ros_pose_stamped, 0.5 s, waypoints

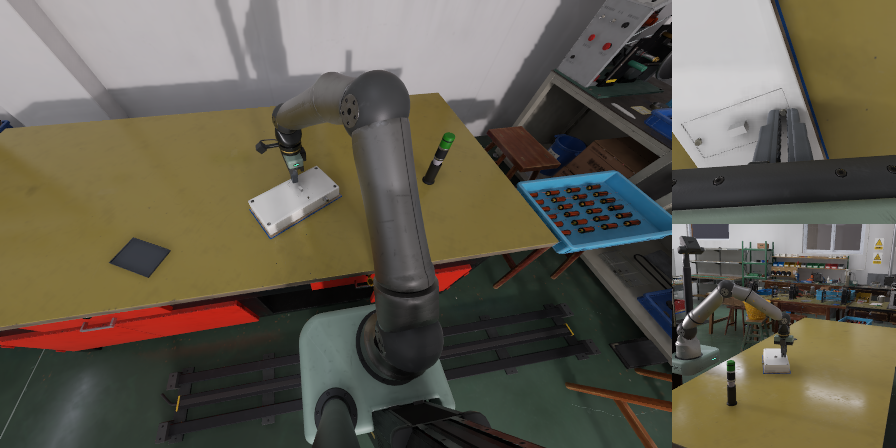R 597 192 70, 0 6 -100, 97 23 1, 6. Base. Camera 2 139 644, 55 -9 -83, -16 -99 0
pose: {position: {x: 0.5972, y: 0.1925, z: 0.0697}, orientation: {x: -0.618, y: -0.785, z: -0.023, w: 0.020}}
gripper: {position: 0.0060}
base: {forward: 0.0000, left: 0.0000, turn_left: 0.000}

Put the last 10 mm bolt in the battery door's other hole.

pose: {position: {x: 0.5962, y: 0.1932, z: 0.0606}, orientation: {x: -0.618, y: -0.785, z: -0.023, w: 0.020}}
gripper: {position: 0.0000}
